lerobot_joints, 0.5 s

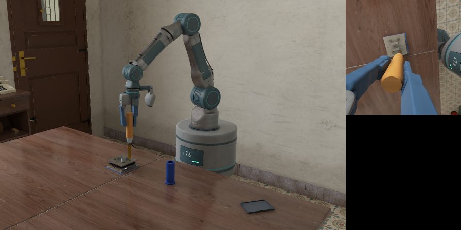R joints 21 14 118 0 48 -79, 450 -158 983, 2 0 -100, -85 52 -2, 32. Torso joints 141. Base. Camera 1752 979 1505, -79 -55 -27, -57 82 1
{"j1.pos": 20.7, "j2.pos": 14.1, "j3.pos": 117.5, "j4.pos": 0.3, "j5.pos": 47.6, "j6.pos": -79.2, "grip.pos": 36, "t1.pos": 141.5, "forward.pos": 0.0, "left.pos": 0.0, "turn_left.pos": 0.0}

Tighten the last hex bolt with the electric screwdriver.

{"j1.pos": 20.4, "j2.pos": 13.0, "j3.pos": 114.1, "j4.pos": -0.9, "j5.pos": 53.1, "j6.pos": -78.0, "grip.pos": 0, "t1.pos": 141.5, "forward.pos": 0.0, "left.pos": -0.1, "turn_left.pos": 0.0}
